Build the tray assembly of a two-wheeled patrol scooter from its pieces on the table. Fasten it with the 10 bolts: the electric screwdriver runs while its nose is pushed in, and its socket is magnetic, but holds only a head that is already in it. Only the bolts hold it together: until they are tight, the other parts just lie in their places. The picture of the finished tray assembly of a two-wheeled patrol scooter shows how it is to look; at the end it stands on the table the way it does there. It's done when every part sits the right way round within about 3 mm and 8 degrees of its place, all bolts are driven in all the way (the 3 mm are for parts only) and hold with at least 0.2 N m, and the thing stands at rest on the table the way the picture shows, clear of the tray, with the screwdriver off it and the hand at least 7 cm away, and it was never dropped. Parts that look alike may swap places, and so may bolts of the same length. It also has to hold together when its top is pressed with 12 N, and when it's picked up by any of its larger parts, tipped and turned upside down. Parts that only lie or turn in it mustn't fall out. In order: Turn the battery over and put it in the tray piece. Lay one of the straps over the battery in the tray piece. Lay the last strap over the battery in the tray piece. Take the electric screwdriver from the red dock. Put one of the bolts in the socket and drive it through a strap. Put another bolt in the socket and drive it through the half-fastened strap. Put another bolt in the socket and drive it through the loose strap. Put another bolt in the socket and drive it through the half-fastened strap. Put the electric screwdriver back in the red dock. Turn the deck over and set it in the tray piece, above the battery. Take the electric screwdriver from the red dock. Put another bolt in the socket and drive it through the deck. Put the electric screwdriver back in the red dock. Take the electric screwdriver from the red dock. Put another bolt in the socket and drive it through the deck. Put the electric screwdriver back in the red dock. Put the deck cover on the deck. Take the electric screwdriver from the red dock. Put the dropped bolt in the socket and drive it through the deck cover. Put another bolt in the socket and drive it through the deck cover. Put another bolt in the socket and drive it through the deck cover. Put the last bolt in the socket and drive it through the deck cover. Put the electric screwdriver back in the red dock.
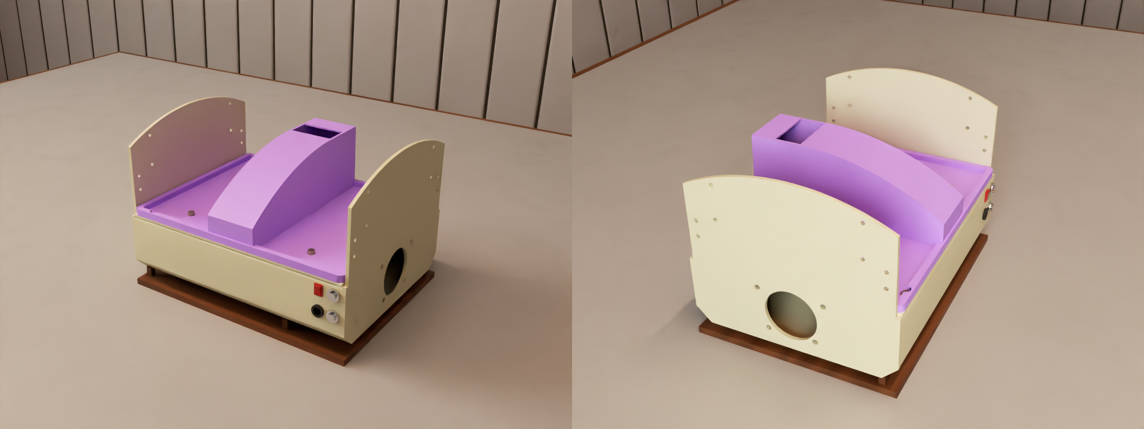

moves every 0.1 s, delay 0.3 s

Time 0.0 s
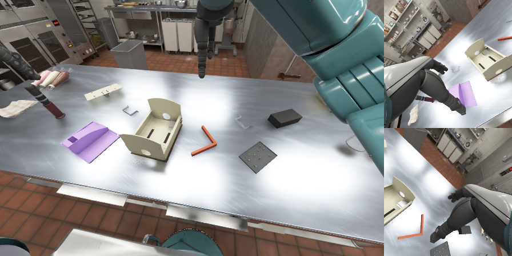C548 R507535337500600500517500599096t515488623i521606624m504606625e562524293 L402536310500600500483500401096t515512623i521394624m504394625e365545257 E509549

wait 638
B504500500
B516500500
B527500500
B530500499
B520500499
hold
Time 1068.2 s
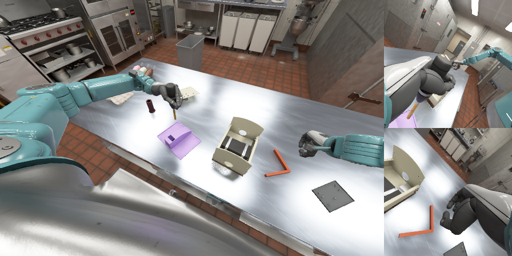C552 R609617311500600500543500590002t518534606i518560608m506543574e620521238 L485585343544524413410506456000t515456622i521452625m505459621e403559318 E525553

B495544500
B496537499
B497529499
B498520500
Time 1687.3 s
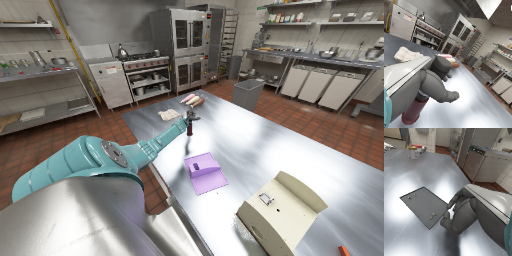C538 R628648204549587508516500401002t517535606i518560608m507543574e606566170 L507622438581531550553500415040t516481625i521426626m504426625e452595329 E551538

Lt499495500i500506500m500505500
Lt499495500i500506500m500505500
Lt500498500i500506500m500505500
Lt500501500i500506500m500505500
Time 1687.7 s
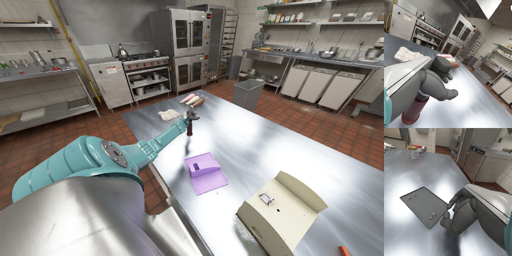C538 R628648204549587508516500401002t517535606i518560608m507543574e606566170 L507622438581531550553500415027t516476625i521434626m504432625e452595329 E551538

Li500506500m500505500
Li500506500m500505500
Li500507500m500505500
Lm500505500
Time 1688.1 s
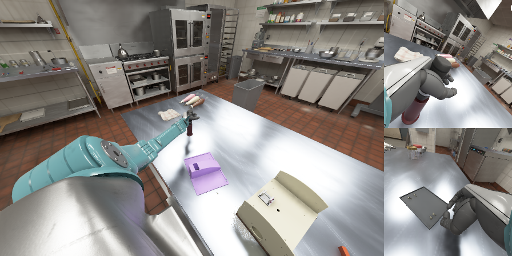C538 R628648204549587508516500401002t517535606i518560608m507543574e606566170 L507622438581531550553500415017t515472625i521441626m504439625e452595329 E551538

Lm500505500
Lt500496500i500503499m500501500
Lt502479494i499513495m500504497
Lt504465486i497522489m501508494
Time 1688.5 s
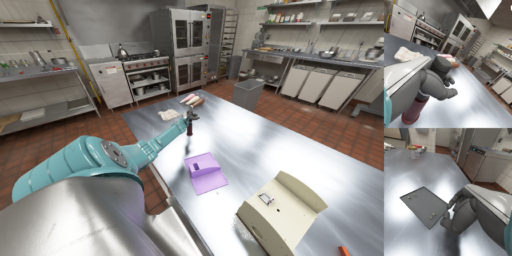C538 R628648204549587508516500401002t517535606i518560608m507543574e606566170 L507622438581531550553500415013t515474625i521447626m504444625e452595329 E551538

Lt505462480i496526484m501511493
Lt505471485i496525484
Lt506473486i496526483m500508496
hold
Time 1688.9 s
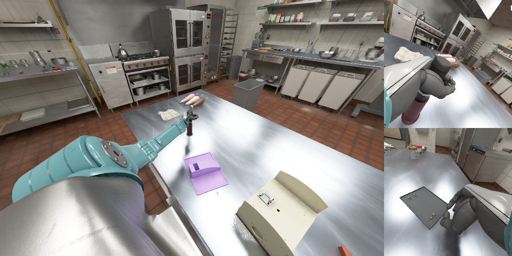C538 R628648204549587508516500401002t517535606i518560608m507543574e606566170 L507622438581531550553500415000t515461621i522454624m505451622e452595329 E551538

Lt507472486m499509496
hold
Li496526483
Lm500510495
